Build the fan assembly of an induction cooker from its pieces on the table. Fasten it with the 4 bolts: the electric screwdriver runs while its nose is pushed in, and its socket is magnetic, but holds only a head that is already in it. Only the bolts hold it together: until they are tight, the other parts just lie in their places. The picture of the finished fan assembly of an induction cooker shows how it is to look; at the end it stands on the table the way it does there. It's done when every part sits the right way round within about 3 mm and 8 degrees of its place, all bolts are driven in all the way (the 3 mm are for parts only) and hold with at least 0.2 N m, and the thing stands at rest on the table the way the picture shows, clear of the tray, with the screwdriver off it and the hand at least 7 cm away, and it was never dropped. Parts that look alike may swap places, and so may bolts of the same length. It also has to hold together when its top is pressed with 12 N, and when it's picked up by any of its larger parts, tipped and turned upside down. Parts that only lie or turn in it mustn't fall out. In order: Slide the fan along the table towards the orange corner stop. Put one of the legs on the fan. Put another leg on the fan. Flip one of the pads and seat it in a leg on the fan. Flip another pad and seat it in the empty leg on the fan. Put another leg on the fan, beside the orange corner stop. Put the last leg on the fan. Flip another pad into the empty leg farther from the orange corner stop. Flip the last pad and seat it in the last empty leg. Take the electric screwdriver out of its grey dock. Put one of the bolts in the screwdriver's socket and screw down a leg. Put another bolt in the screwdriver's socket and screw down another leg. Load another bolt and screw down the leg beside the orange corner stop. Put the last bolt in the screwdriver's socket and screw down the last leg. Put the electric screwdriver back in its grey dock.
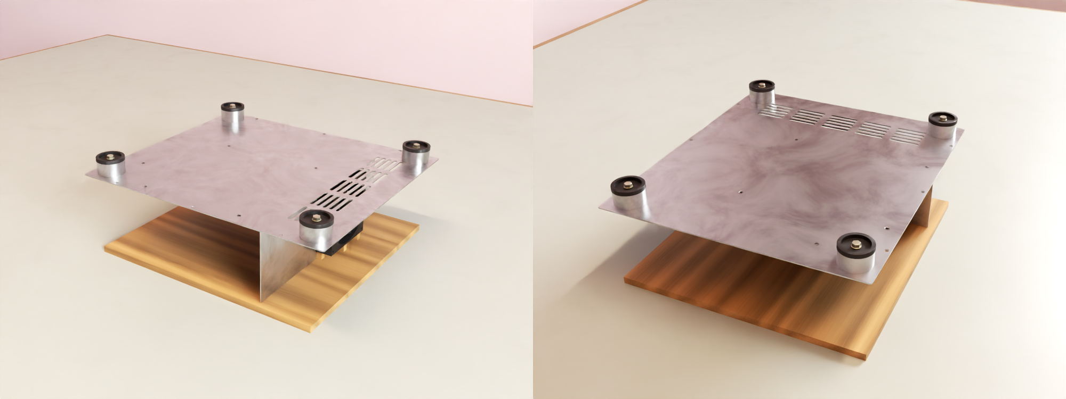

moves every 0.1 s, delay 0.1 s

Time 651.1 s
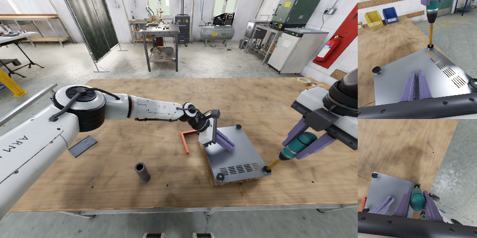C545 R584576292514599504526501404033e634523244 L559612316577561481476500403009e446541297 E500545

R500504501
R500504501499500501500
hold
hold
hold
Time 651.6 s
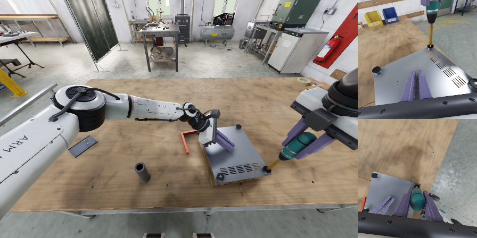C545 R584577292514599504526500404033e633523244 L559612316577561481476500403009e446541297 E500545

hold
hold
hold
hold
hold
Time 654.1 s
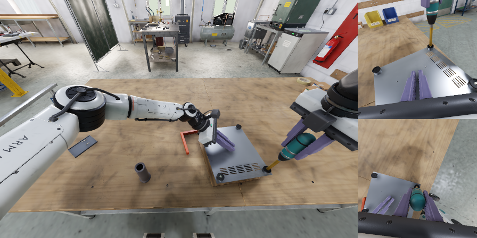C545 R584577292514599504526500404033e634523244 L559612316577561481476500403009e446541297 E500545

hold
hold
hold
hold
R500504500
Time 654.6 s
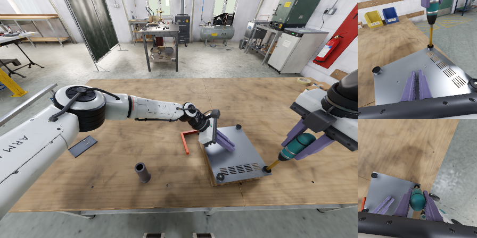C545 R584577292514599504526501404033e634523244 L559612316577561481476500403009e446541297 E500545

hold
hold
hold
hold
hold
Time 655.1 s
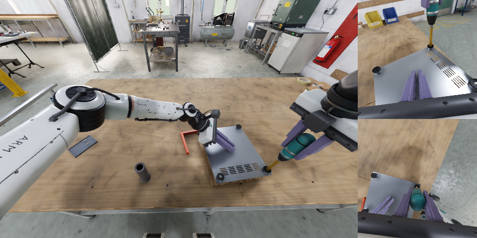C545 R584578292514599504526501404033e634523244 L559612316577561481476500403009e446541297 E500545

hold
hold
hold
hold
R500504500
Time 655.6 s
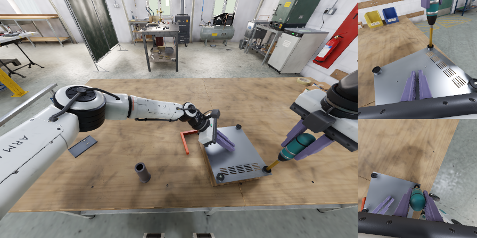C545 R584578292514599504526501404033e634523244 L559612316577561481476500403009e446541297 E500545

hold
hold
hold
R500504501
hold
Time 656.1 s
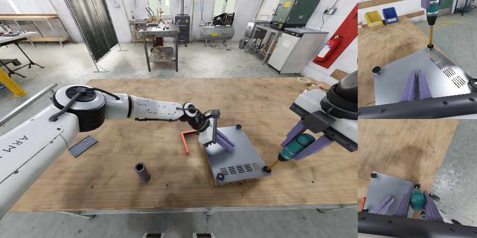C545 R584578292514599504526501404033e634524244 L559612316577561481476500403009e446541297 E500545

hold
hold
hold
R500504500
hold
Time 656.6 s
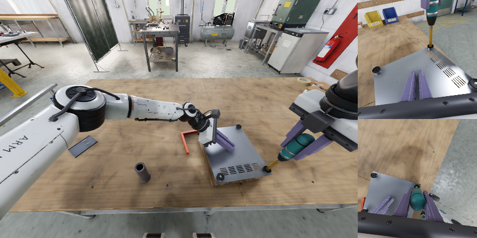C545 R584578292514599504527500404033e634524244 L559612316577561481476500403009e446541297 E500545

hold
hold
hold
hold
hold
hold
hold
R500504500
hold
hold
hold
hold
hold
R500505500
hold
hold
R500504500
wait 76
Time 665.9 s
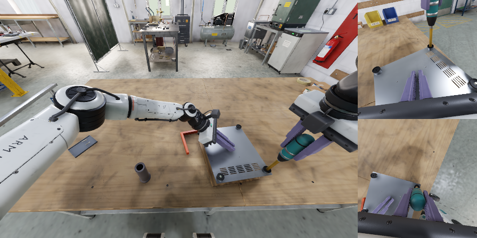C545 R584579292514599504526501404033e634524244 L559612316577561481476500403009e446541297 E500545

hold
hold
hold
hold
hold
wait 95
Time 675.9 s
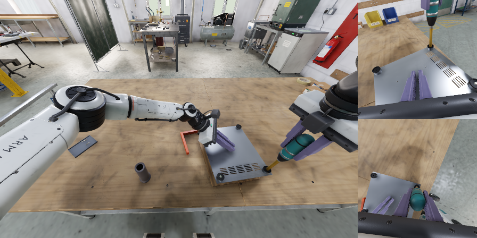C545 R584579292514599504526501404033e634524244 L559612316577561481476500403009e446541297 E500545

hold
hold
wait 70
R500503500
R500501500
R500500500
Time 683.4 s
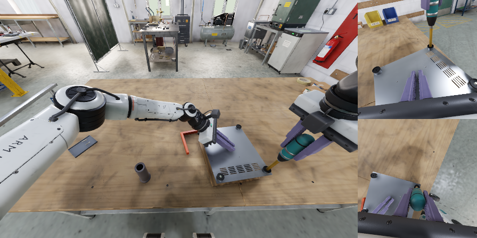C545 R584578292514599504526501404033e634524244 L559612316577561481476500403009e446541297 E500545

R500499500
R500498500
R500496500
R499491500
R499484500
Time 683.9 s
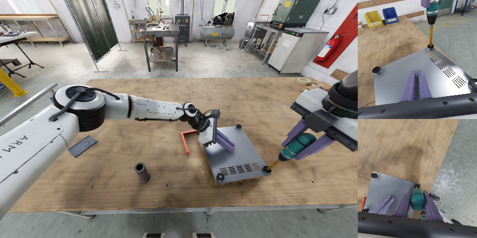C545 R584577292513599504526501404033e634523244 L559612316577561481476500403009e445541297 E500545

R497479502e496489504
R489477505 L499502499
R479477508 L498499499
R472481510 L499491500
R469486510 L499483501500500501505
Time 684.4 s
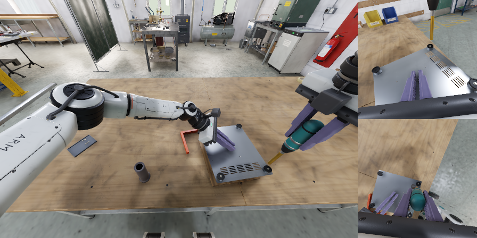C545 R579565294513599504526500404033e630515249 L558611315576561481475500403009e445539297 E500545

R468490511 L490477501498499501500
R468492512e479482525 L478474503496496502500
R467492511 L469480505493493504500
R468492511 L465491504489490506497
R469493512 L469498503487489507500e483480497
